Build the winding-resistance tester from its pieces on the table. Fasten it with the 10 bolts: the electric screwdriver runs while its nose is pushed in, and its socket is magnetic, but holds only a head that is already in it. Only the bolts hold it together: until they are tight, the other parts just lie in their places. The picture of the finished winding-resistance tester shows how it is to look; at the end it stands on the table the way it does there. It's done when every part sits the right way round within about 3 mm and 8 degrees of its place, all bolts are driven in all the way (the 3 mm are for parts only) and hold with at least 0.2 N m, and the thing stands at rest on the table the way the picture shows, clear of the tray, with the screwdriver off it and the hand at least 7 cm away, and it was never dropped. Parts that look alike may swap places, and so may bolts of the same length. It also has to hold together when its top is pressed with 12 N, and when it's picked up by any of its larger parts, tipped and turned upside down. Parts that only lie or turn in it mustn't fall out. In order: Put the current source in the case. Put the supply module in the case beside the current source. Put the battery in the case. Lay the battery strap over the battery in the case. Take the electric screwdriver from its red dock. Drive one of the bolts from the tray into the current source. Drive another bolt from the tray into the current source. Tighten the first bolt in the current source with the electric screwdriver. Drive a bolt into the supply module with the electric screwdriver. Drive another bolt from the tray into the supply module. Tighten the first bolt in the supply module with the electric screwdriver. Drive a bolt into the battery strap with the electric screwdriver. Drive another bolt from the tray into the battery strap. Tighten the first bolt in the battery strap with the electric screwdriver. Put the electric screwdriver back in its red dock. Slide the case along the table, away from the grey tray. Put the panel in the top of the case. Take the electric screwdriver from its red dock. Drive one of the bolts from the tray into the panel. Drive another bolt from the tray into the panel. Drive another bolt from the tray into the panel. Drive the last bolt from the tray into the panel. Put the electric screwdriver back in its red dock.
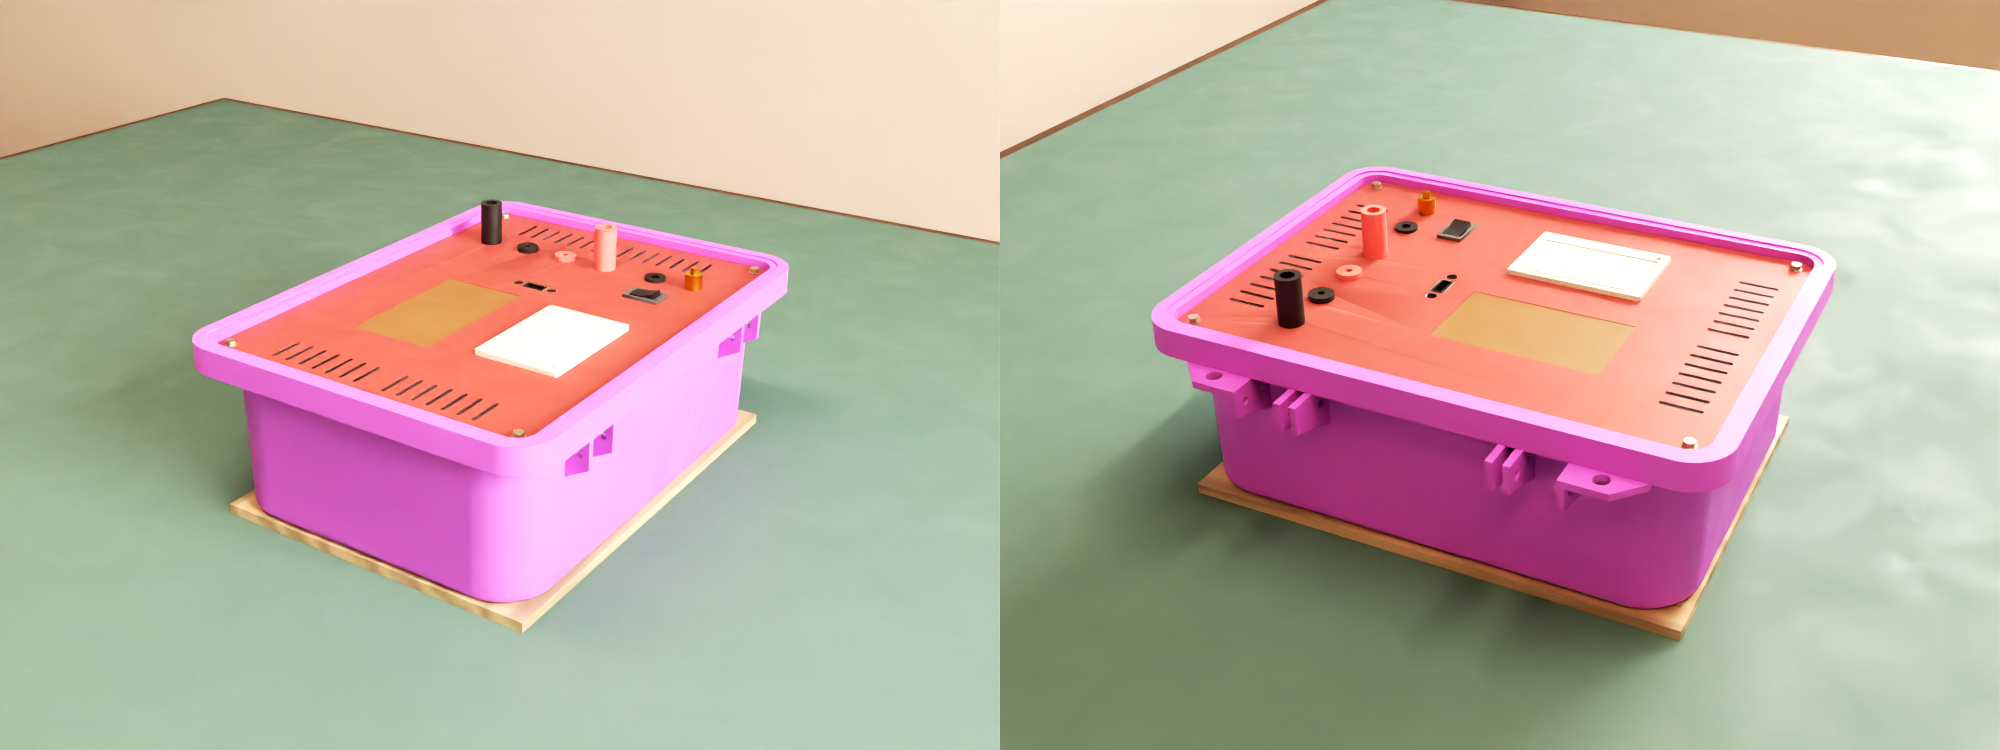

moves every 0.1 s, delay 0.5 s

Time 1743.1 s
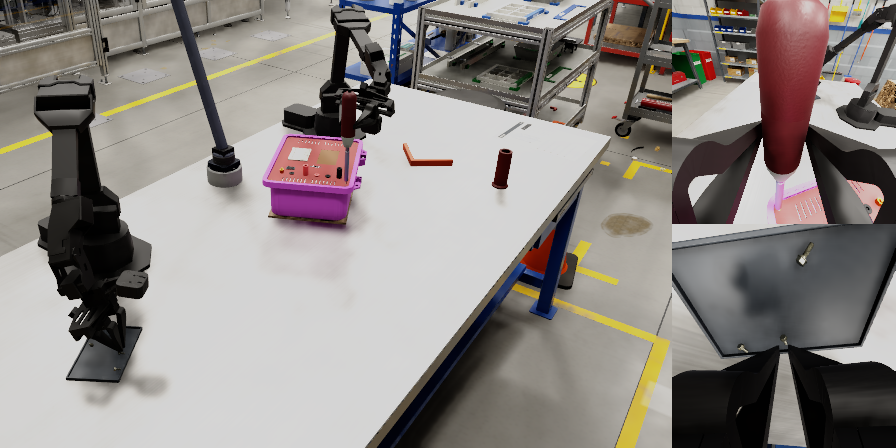C531 R413710473531595500502500600008 L512648597460533415409499542035

hold
hold
hold
hold
hold
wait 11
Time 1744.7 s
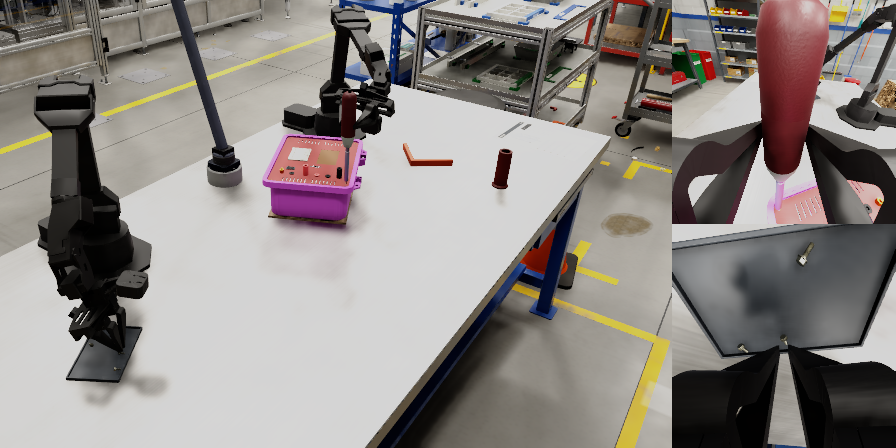C531 R413710473531595500502500600008 L512648597460533415409499542035

hold
hold
hold
hold
hold
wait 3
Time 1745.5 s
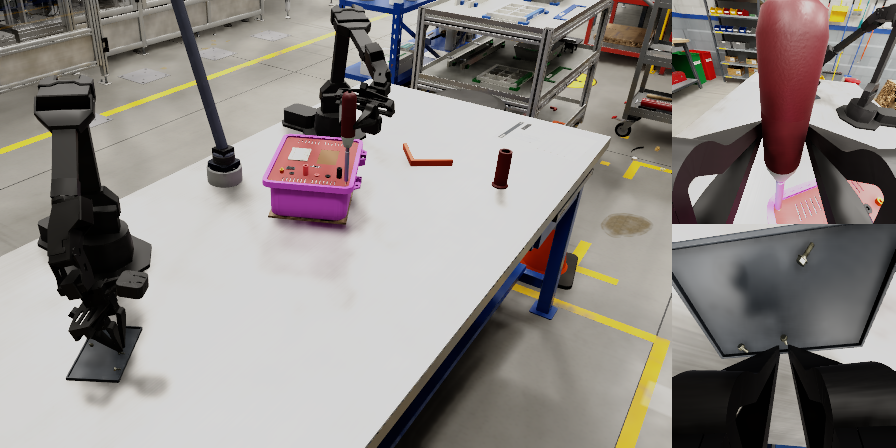C531 R413710473531595500502500600008 L512648597460533415409499542035

hold
hold
hold
hold
hold
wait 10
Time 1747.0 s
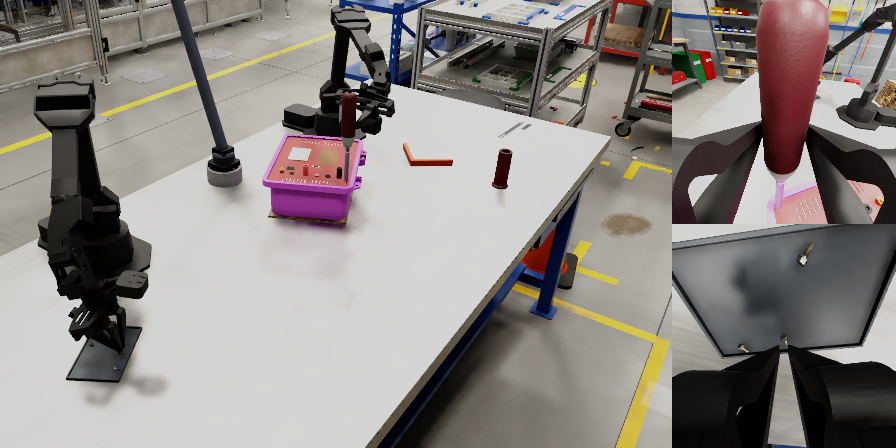C531 R413710473531595500502500600008 L512648597460533415409499542035

hold
hold
hold
hold
hold
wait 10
